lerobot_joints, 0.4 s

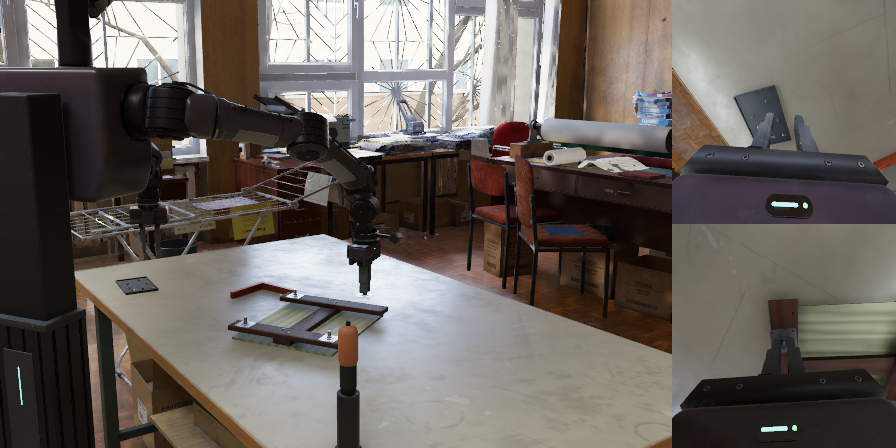R joints 76 46 -110 47 -60 13 6, 546 -466 81, 0 0 -100, -100 -1 0, 9. L joints 86 25 -122 54 -60 15 -25, 603 261 112, 0 0 -100, 51 -86 0, 29. Torso joints 819. Base. Camera -1184 -1145 651, 89 39 -21, 40 -92 0
{"right_j1.pos": 75.9, "right_j2.pos": 45.5, "right_j3.pos": -110.2, "right_j4.pos": 46.6, "right_j5.pos": -60.3, "right_j6.pos": 12.7, "right_j7.pos": 5.8, "right_grip.pos": 8, "left_j1.pos": 85.7, "left_j2.pos": 24.8, "left_j3.pos": -121.8, "left_j4.pos": 53.6, "left_j5.pos": -59.5, "left_j6.pos": 15.4, "left_j7.pos": -24.9, "left_grip.pos": 26, "t1.pos": 818.8, "forward.pos": 0.0, "left.pos": 0.0, "turn_left.pos": 0.0}

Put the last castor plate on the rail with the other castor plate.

{"right_j1.pos": 72.6, "right_j2.pos": 42.0, "right_j3.pos": -110.7, "right_j4.pos": 38.3, "right_j5.pos": -58.5, "right_j6.pos": 15.8, "right_j7.pos": 5.2, "right_grip.pos": 0, "left_j1.pos": 85.7, "left_j2.pos": 24.8, "left_j3.pos": -121.7, "left_j4.pos": 53.8, "left_j5.pos": -59.5, "left_j6.pos": 15.4, "left_j7.pos": -24.8, "left_grip.pos": 26, "t1.pos": 818.9, "forward.pos": 0.0, "left.pos": 0.0, "turn_left.pos": 0.0}
